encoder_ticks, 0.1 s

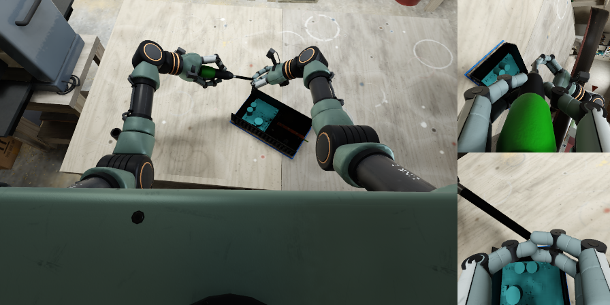R joints 36 0 43 46 -66 23, 660 -86 151, 28 65 -70, 82 -55 -18, 0, tips 0 -5 129, 12 5 131, -12 3 130. L joints 24 -3 73 50 -76 112, 619 37 240, 30 -77 -56, 26 -50 83, 20, tips 0 19 145, 12 -16 146, -12 -20 146. Torso joints 855. Base. Camera 112 1 830, 36 0 -93, 1 -100 0
2462,2049,2539,2568,1298,2315,0,0,-5,129,12,5,131,-12,3,130,2322,2018,2878,2615,1183,3321,20,0,19,145,12,-16,146,-12,-20,146,855,0,0,2048

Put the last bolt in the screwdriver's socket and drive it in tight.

2466,2052,2530,2572,1301,2310,0,0,-3,128,12,3,130,-12,2,130,2322,2018,2880,2615,1182,3322,5,0,-10,130,12,6,135,-12,9,131,855,0,0,2048
